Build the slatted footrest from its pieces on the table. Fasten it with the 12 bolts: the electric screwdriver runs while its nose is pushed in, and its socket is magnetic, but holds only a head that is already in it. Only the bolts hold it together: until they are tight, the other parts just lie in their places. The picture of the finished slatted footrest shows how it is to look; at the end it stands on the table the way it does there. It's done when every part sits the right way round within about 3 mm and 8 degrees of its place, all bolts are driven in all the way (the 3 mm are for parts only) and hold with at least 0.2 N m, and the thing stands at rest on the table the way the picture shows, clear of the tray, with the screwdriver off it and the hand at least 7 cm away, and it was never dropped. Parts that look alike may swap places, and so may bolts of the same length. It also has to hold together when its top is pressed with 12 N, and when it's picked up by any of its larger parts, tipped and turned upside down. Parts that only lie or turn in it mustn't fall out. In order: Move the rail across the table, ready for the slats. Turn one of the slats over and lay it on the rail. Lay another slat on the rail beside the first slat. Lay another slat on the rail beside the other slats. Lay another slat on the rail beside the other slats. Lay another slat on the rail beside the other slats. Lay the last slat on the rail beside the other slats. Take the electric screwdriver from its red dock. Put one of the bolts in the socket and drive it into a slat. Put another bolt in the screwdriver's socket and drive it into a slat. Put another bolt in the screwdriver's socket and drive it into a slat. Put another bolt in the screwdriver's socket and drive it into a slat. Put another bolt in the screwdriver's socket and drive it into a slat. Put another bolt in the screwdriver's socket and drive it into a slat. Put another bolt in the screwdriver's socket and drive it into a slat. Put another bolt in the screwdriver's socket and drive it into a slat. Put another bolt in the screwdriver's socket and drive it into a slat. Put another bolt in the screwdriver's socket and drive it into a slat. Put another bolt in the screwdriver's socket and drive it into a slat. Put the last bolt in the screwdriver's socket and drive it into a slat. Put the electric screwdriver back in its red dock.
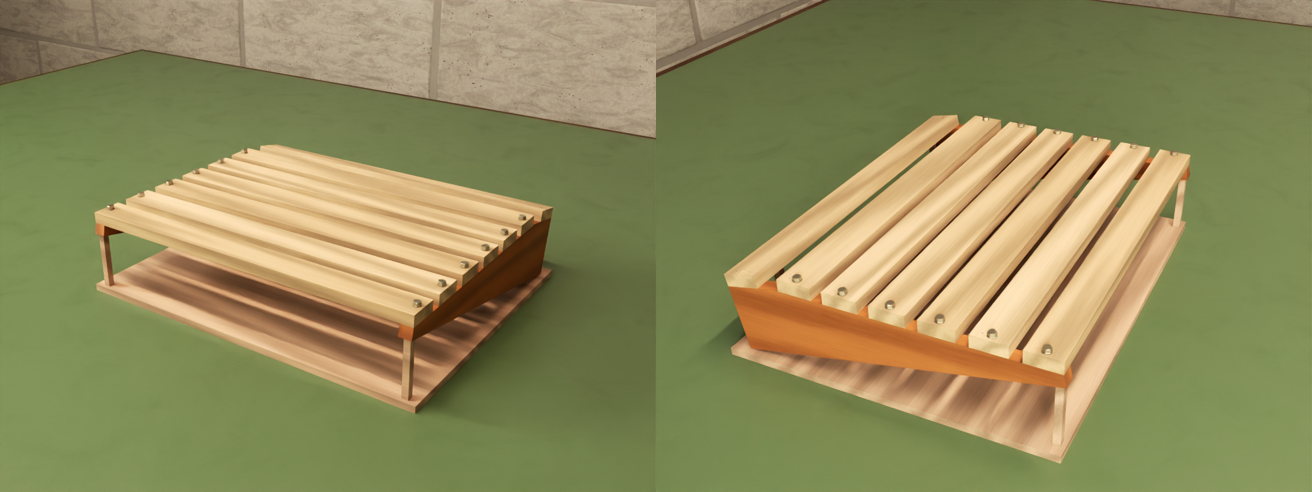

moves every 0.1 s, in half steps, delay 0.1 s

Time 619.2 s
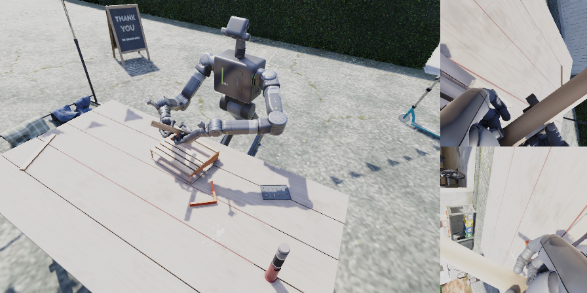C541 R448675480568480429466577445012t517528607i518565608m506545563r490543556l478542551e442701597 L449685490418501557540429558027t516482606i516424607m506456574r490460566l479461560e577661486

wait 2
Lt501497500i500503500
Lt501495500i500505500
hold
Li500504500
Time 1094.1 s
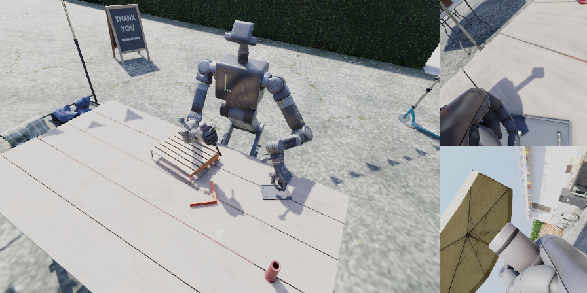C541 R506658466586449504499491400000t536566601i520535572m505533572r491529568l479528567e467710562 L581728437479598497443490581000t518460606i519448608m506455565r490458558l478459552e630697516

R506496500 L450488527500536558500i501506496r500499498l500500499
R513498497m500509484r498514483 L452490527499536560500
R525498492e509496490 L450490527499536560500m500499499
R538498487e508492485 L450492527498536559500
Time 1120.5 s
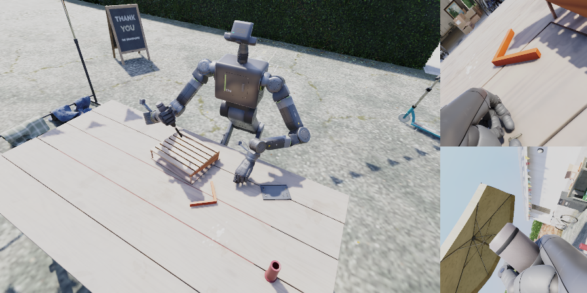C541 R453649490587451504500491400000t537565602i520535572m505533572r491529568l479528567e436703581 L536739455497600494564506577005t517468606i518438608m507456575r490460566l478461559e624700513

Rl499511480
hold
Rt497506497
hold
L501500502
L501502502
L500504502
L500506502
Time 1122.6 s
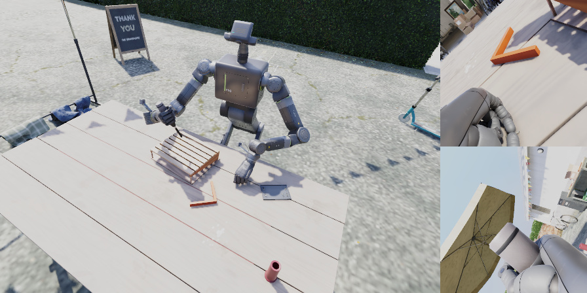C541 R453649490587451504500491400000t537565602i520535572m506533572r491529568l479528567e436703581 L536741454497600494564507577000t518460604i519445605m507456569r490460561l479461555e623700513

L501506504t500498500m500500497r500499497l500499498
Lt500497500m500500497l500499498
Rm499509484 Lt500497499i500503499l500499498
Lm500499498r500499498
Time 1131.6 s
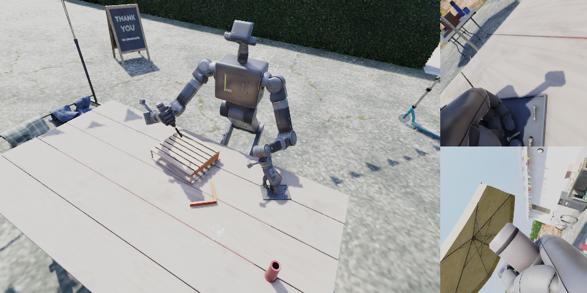C541 R453649490587451504500491400000t537565602i520535572m505533572r491529568l479528567e436703581 L578739440505600496442506581006t517469607i518439608m506457573r490460565l479461558e610711521

L502468500l500500501
L500470500
L500476500
L500482500
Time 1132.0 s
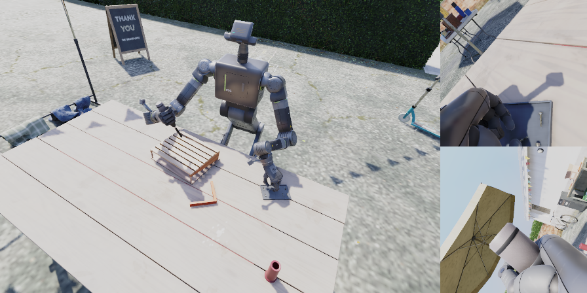C541 R453649490587451504500491400000t537565602i520535572m505533572r491529568l479528567e436703581 L577733440505600496442506581005t517468607i518439608m506457573r490460566l479461559e610710519

L502490500
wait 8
Rm501509485
hold
hold
Rr499514483
hold
Rm500509485
hold
hold
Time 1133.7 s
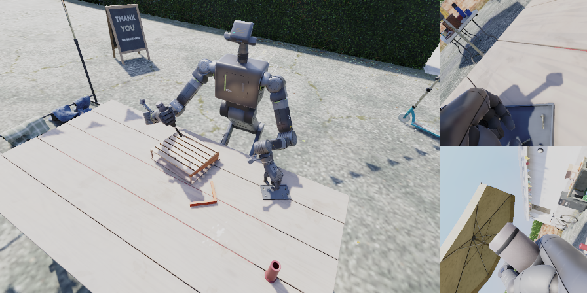C541 R453649490587451504500491400000t537565602i520535572m505533572r491529568l479528567e436703581 L578732440505600496442506581005t517468607i518439608m506457573r490460566l479461559e610710518

hold
hold
Rr498514483
Rm499509485
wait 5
Lt500501500i500499500
R509498498 L500496500500506502500
R520500493 L502496499500514500500
R543502484 L505496495500528500500m500500501e538488503
R564504475m500509484 L510494494500542500500
R586508468 L512494493502558500500
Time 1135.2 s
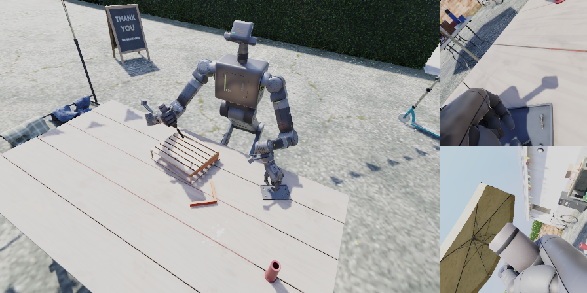C541 R456650488587451504500491400000t537565602i520535572m505533572r491529568l479528567e438704580 L578732439505600496450506586006t517468607i518438608m506457574r490460566l479461559e613709518

R600508461 L513492491502568499500
R607510459 L513492489502574499500
R608510457 L514492487502574500500
R606512454e549506463 L514492487502576500500
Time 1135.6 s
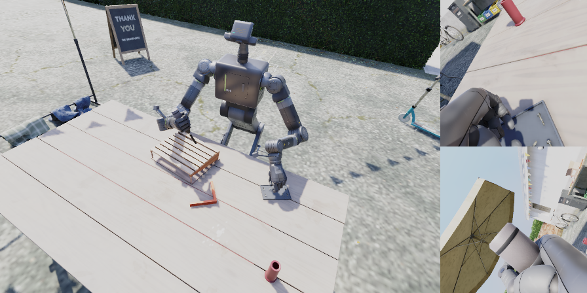C541 R478652479587451505500491400000t537565602i520535572m505533572r491529568l479528567e449708572 L579731436504600496498504600006t517468607i518438608m506457574r490460566l479461559e631700520

R602514454l499511480 L514492487502576500500
R596514456 L512492486502576499500
R583512463 L511494488502574500500
R565508473 L511492488502574500500
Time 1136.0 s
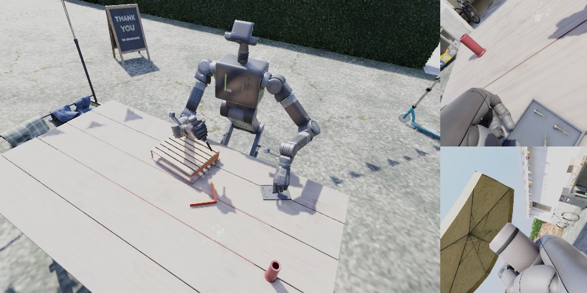C541 R496655471587451505500490400000t537565602i520535572m505533572r491529568l479528567e458709566 L580730433503600496543502590006t517468607i518438608m506457574r490460566l479461560e639691519

R544504480 L514490487502576500500
R523500491 L512490486502576500500
R509496498 L511490488501576502500
L509490490501576502500
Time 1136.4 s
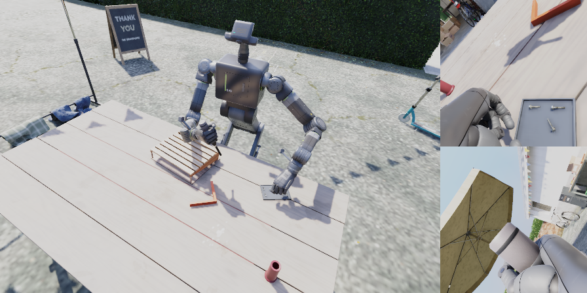C541 R506657466587451505500491400000t537565602i520535572m505533572r491529568l479528567e464709562 L582729431501600497582500557006t517468607i518438608m506457574r490460566l479461560e641683513

L511492490500576500500
Rl500511480 L511492488500576500500
Rm501509485 L513492489502576500500
L511490490502570500500
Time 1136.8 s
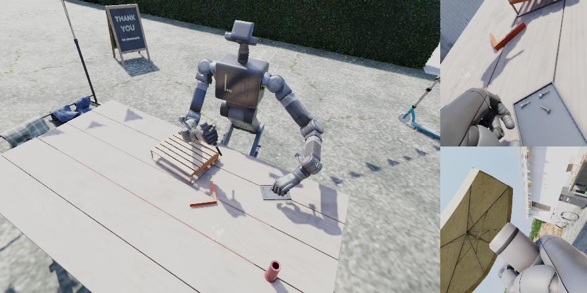C541 R507657466587451505500491400000t537565602i520535572m505533572r491529568l479528567e464709562 L583728429499600498600501509006t517468607i518438608m506457574r490460566l479461560e633682503

L508492492500562500500
L505492495500548498500
Rm500509485 L505494497500532498500
L502494500500518498500
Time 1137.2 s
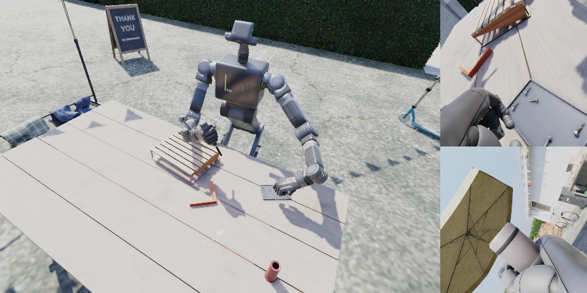C541 R506657466587451505500491400000t537565602i520535572m506533572r491529568l479528567e464709562 L585727428498600500594502466006t517468607i518438608m506457574r490460566l479461560e621678492

Ri502511483r499514483
hold
L500498502
hold
hold
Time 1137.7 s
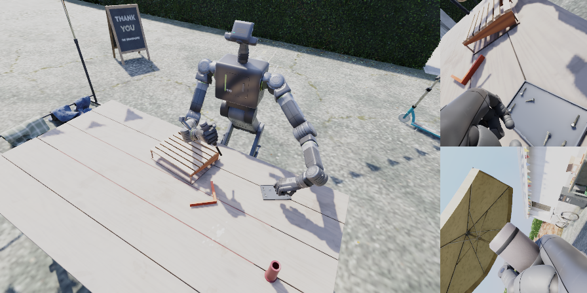C541 R506657466587451505500491400000t537565602i519535572m506533572r492529568l479528567e464709562 L586727428499600500591501459006t517468607i518438608m506457574r490460566l479461560e618676490

hold
Rm499509485
hold
hold
Rt497505497r498514483
hold
hold
hold
Rm500509485
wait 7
Rl499511480
hold
hold
hold
hold
hold
Rm501509485
hold
Rl500511480 L501500504
L504506507500500502500
L507514512499500504500
Rm500509485 L512524517501500504500
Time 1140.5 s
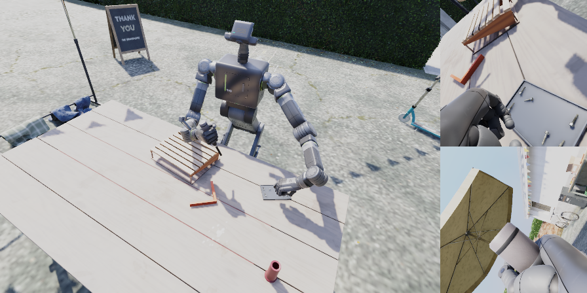C541 R506657466587451505500491400000t536565602i519535572m506533572r491529568l479528567e464709562 L586729429497600500591502459006t517468607i518438608m506457574r490460566l479461560e619677491

L516532520503500505500
Ri503510482 L516536520503500505500
L512532517501500504500
L507524512
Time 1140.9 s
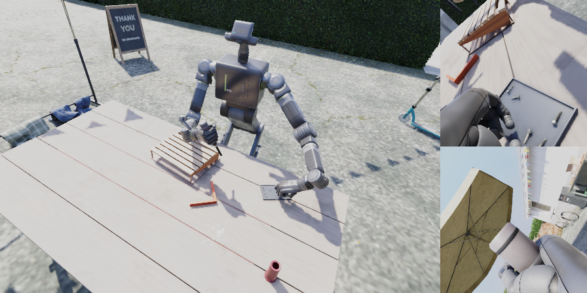C541 R506657466587451505500491400000t536565602i520535572m506533572r491529568l479528567e464709562 L589735432494600502591506459006t517468607i518438608m506457574r490460566l479461560e620679493

L504516507
Rt497506497 L499508504
L497504503
Rm499509485
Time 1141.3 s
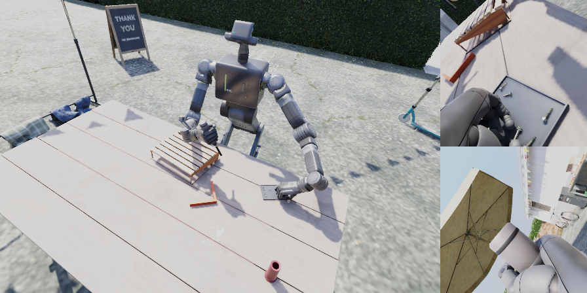C541 R506657466587451505500491400000t536565602i520535572m506533572r491529568l479528567e464709562 L590739433494600502591506459006t517468607i518438608m506457574r490460566l479461560e621681494

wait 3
Rr499514483
L500498502
Ri502510482 L500500502
Rt498506496 L500502502
Rm500509485 L499502504
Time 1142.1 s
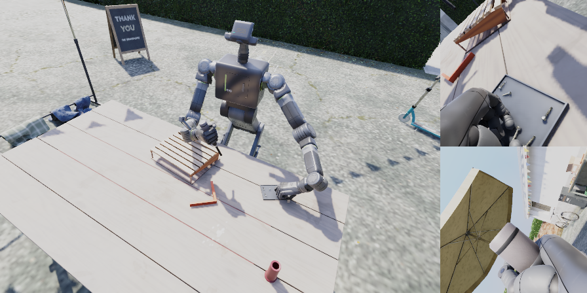C541 R506657466587451505500491400000t536565602i519535572m505533572r492529568l479528567e464709562 L590739433494600501591506459006t517468606i518438608m506457574r490460566l479461560e620681494

L499504504
L499506504
hold
Li500501500
hold
Rr498514483 Lt500497499i500503499m500500499r500500499l500500499
L499504504t501494498i501505498m500500497r500500497l500500498
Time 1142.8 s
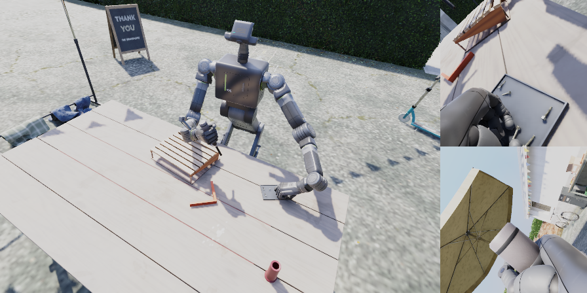C541 R506657466587451505500491400000t537565602i520535572m505533572r491529568l479528567e464709562 L590740433494600501591506459005t517468606i518439608m506457574r490460566l479461559e620681494

Lt501493497i501506497l501500497
L499502504t501494498m500500497r500500497
Lt500496499i500503499m500500497r500500497l501499497
L500496502500500500500m500500497r500500497
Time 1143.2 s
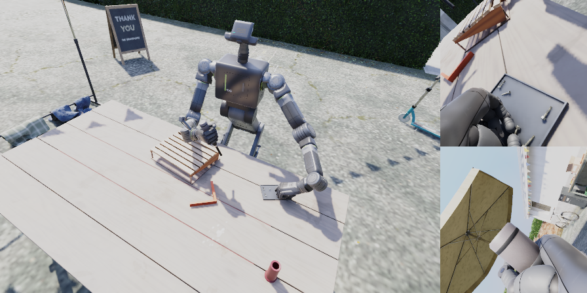C541 R506657466587451505500491400000t537565602i520535572m505533572r491529568l479528567e464709562 L590740433494600501591506459000t519462603i519444605m506457570r490460562l479461556e620681494

Lt499498500i500502500m500500497r500500497l500500498
Lt499498500i500502500m500500497r500500497l500500498
Lt500497500i500502500m500500497l500500498
Rt497506497m501509485 Li500502500m500500497r500499498l500499498
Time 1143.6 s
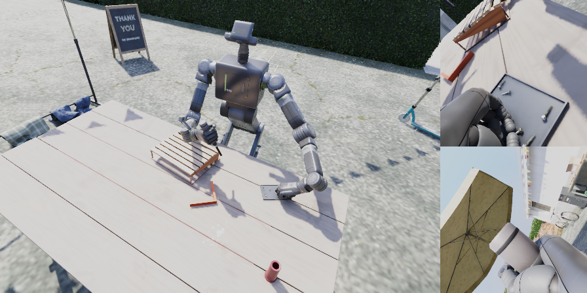C541 R506657466587451505500491400000t537565602i520535572m505533572r491529568l479528567e464709562 L590740432494600501591506459000t518460604i519446605m507457567r490460559l479461554e620681494

Lt500499501i500501501
Rl499511480 Lt500501501i500500501m500499500r500499500l500499500
Lt500504502i500497501m500501503r500500502l500501503
Lt500506502i499495501m500500507r500501506
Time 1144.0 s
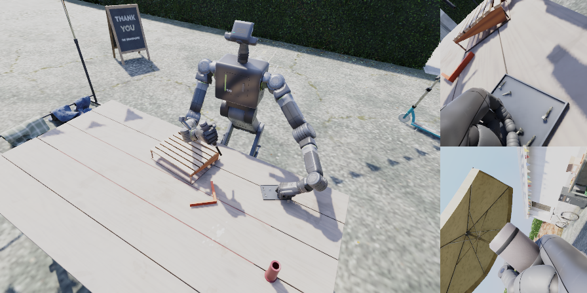C541 R506657466587451505500491400000t536565602i520535572m506533572r491529568l479528567e464709562 L590739432494600501591506459000t518460605i519445607m507457566r490459558l479460553e620681494

Ll500501506
Rm500509485 Lm500499506
Lt500502501r500500502
Lr500500502l500500502
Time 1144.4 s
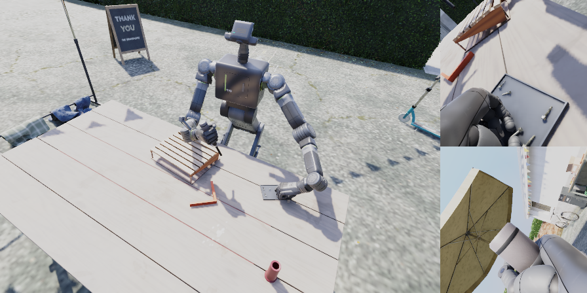C541 R506657466587451505500491400000t536565602i519535572m506533572r491529568l479528567e464709562 L590740432494600501591506459000t518464606i518441608m507457572r490460564l479461558e620681494

hold
Rl500511480
Lt500501500
Rm499509485 Lr500500501
Li500501500
Lt500499500
Lt500497499i501503499m500500499r500499498l500500498
Lt500494497i501505497m500500497r500500497l501500497
Lt500494497i501505497
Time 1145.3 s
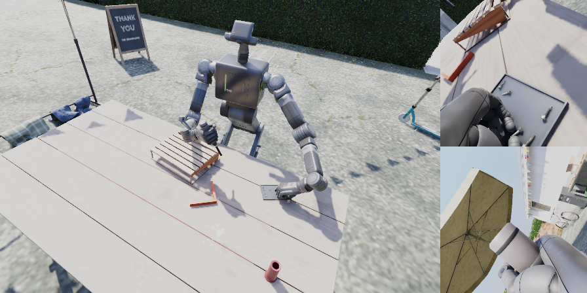C541 R506657466587451505500491400000t536565602i519535572m505533572r491529568l479528567e464709562 L590739432494600501591506459000t518462605i519444607m507457572r490460564l479461558e620681494

Lm500500497r500500497l501499497
Lt500498500i500502500m500500497r500500497
Rm500509485 Lm500500497l500500498
L499500504t500498500i500502500m500500497r500500497l500500498
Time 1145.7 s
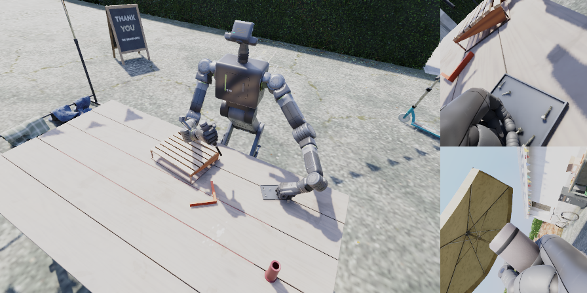C541 R506657466587451505500491400000t536565602i519535572m505533572r491529568l479528567e464709562 L590739432494600501591506459000t518459604i519446605m507457569r490460561l479460555e620681494

Rr499514483 L500504502i500503499m500500497l500500498
Lt501497499m500500497r500500497l500499498
L499506504m500500497r500499498l500499498
Ll500499498
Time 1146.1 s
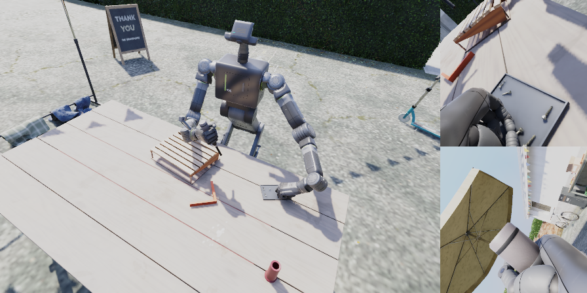C541 R506657466587451505500491400000t536565602i519535572m505533572r491529568l479528567e464709562 L589740432494600501591506459000t518458603i519446606m507456565r491460558l479460553e619681493

L501504504m500499498r499499499
Ri503510483 Lr499499499l500499499
Lm500499499
L501502504r500499499
Lr500499499
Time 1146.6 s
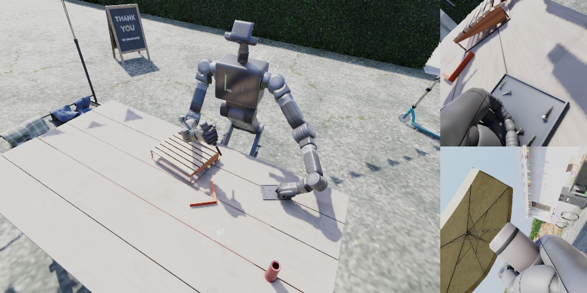C541 R506657466587451505500491400000t536565602i520535572m505533572r492529568l479528567e464709562 L589740432494600501591506459000t518458603i519446606m507455563r490458557l478458551e619681493

Rt498507496
Lr500499499
Rr498514483
Rm501509485
Ri502510483
L501496504
L501490504
Rl499511480 L501482504t500498500
Rt497506496m500509485 L499478504i500503499
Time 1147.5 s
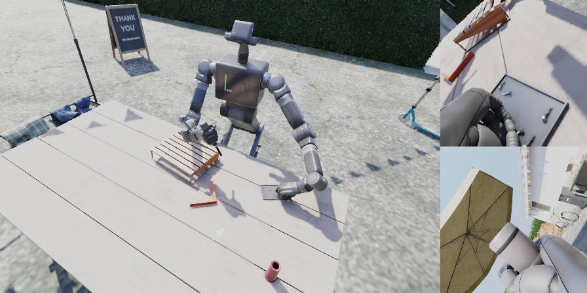C541 R507657466587451505500491400000t537565602i520535572m506533572r491529568l479528567e464709562 L590738433494600501591506459000t518458604i519447606m507455563r490457556l478458551e621681494

L499496504t500497500
Li501504499
hold
Lt501497499i501505498
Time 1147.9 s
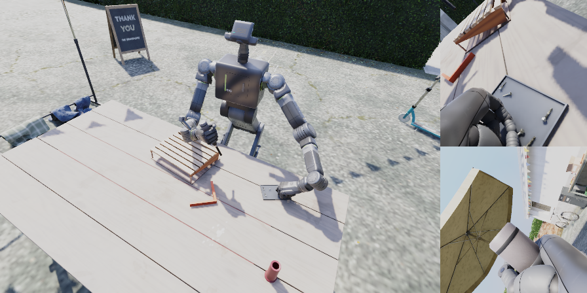C541 R506657466587451505500491400000t537566601i520535572m506533572r491529568l479528567e464709562 L590738433494600501591506459000t518458605i520447607m507455563r490457556l478458551e621681494

Lt501496499
Rm499509485 Lt501496498
hold
Rt497505497l500511480 L500498502t500500499i500501498m500500503r500501502l500501501
Lt500506501i499495500m500501506r500501504l501501503
Lt500509503i499492501m499501510r500502508l501502507
Lt500508502l500501504
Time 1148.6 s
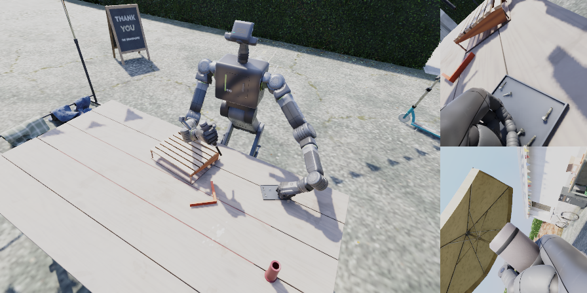C541 R506657466587451505500491400000t537566601i520535572m505533572r491529568l479528567e464709562 L590739433494600501591506459000t518459605i519446607m507456565r490458558l478459552e620681494

Lr500500504
Lm500500502r500500502l500500502
Lr500500502
Rt497505498 Lm500500501
Ri502510482m500509484 L499494504l500500501
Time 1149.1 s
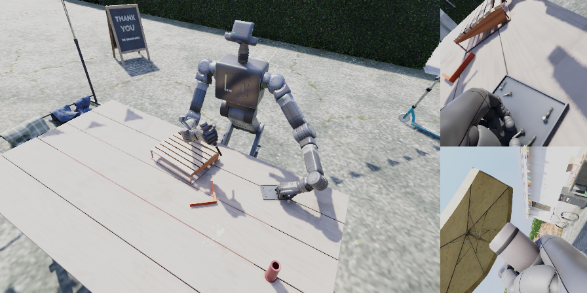C541 R506657466587451505500491400000t537566601i520535572m505533572r491529568l479528567e464709562 L590739433494600501591506459004t518467607i518439608m506457574r490459565l479460558e620681494

L498488501
L495476497499500498500l500501501
L488464491
L483456487499500496500
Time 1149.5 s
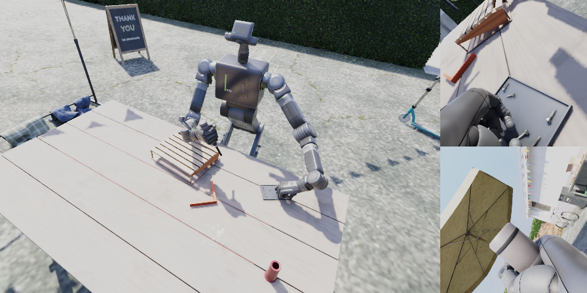C541 R506657466587451505500491400000t536565602i519535572m505533572r491529568l479528567e464709562 L589736432495600501591505459004t518467607i518439608m506457574r490459566l478461559e621680494

L481452485499500496500
L483458487497500495500
L487470493
L494484499
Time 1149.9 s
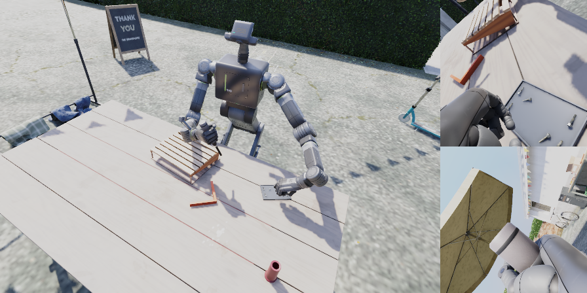C541 R506657466587451505500491400000t536565602i519535572m505533572r491529568l479528567e464709562 L586728428498600500591502459004t518467607i518439608m506457574r490459566l478461560e619677491

L498492500
hold
Rt498505496
hold
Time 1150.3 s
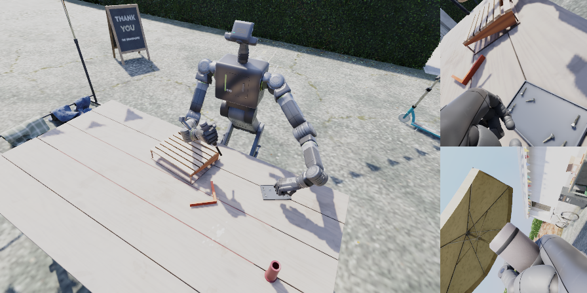C541 R506657466587451505500491400000t537565601i519535572m505533572r491529568l479528567e464709562 L585727428498600500591502459004t518467607i518439608m506457574r490459566l478461560e618677490

Rm501509485
hold
Rl499511480
hold
Rm500509485
hold
Rt498505498
hold
hold
hold
Rt497505497l500511480
hold
hold
Rm499509485
Rr499514483
hold
hold
hold
Rm500509485
hold
hold
Rt498506497
hold
hold
Rr498514483
hold
hold
hold
hold
hold
Rt497506496
hold
Ri503510483
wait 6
Rl499511480
hold
Rm501509485
hold
hold
Rm500509485
L502502507500502500500
Rt497505497 L506510510501504502500
Rl500511480 L513520516501506504500
Ri502510482 L516530520501508504500
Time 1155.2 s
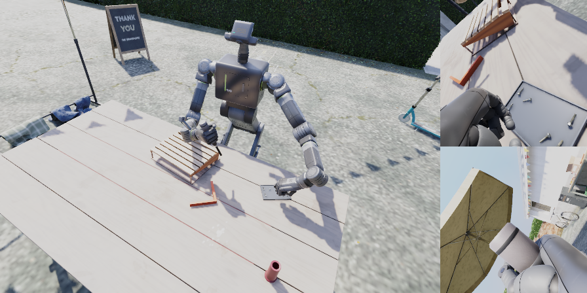C541 R506657466587451505500491400000t536565601i520535572m506533572r491529568l479528567e464709562 L587729429496600500590503457004t518467607i518439608m506457574r490459566l478461560e619677491

L517534521501508504500
L514534518503508505500
L509528513
L504520509501504502500
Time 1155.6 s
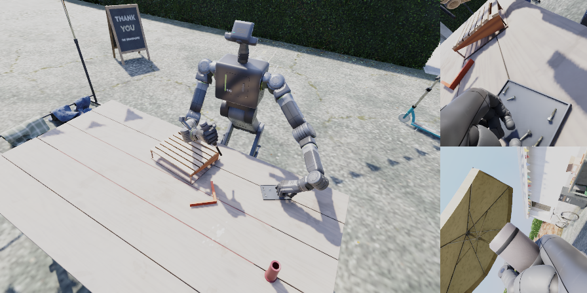C541 R507657466587451505500491400000t536565601i520535572m506533572r491529568l479528567e464709562 L590736433493600502588507453004t518467607i518439608m506457574r490459566l478461560e618679492

L500512506500502500500
L499504504
Rm499509485
hold
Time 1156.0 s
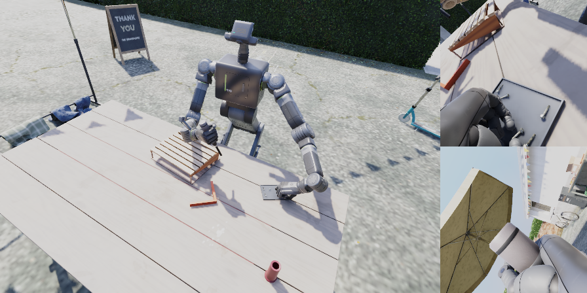C541 R506657466587451505500491400000t536565601i520535572m505533572r491529568l479528567e464709562 L590739433493600502587507452004t518467607i518439608m506457574r490459566l478461560e618680492

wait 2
Rt498506497
Rm500509485r499514483 L500498502
L500500502
L499502504
L499504504
L499504504
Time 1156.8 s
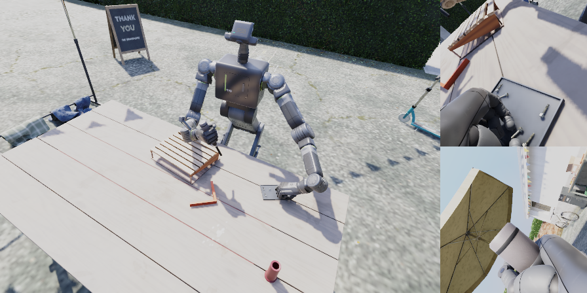C541 R506657466587451505500491400000t537565602i520535572m505533572r492529568l479528567e464709562 L590739433493600502587507452004t518467607i518439608m506457574r490459566l478461560e617680492

L500504502
L499506504
Rl499511480
L499504504t500498500i500502500
Lt500498499i500503499
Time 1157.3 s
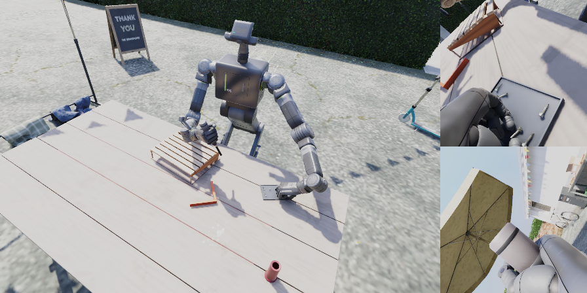C541 R506657466587451505500491400000t537565602i520535572m505533572r492529568l479528567e464709562 L590739433494600502588506452004t518467606i518439608m506457574r490459566l478461560e617680492

Rr498514483 L499502504t500495498i500505497m500500497r500500498l501499498
L499502504t500494498i501506497r500500497
Lm500500497l501500497
Lm500500497r500500497l500500497
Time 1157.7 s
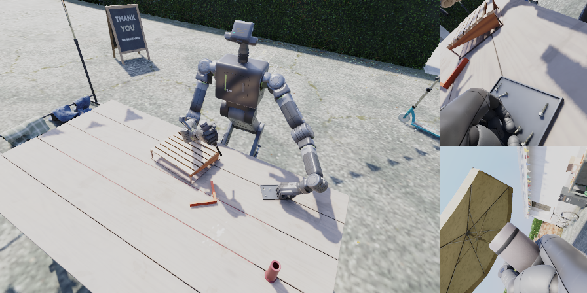C541 R507657466587451505500491400000t537565602i520535572m505533572r491529568l479528567e464709562 L590740433494600502588506452000t518463605i519445605m506457571r490459564l479460558e617680492

L500496502500500500500t500496499i500502500m500500497r500500497
Rl500511480 Li500502500m500500497r500500497l500500498
Lt500497499i500502500m500500497r500500497l500499498
L499498504t500499500i500501500m500500497l500499498
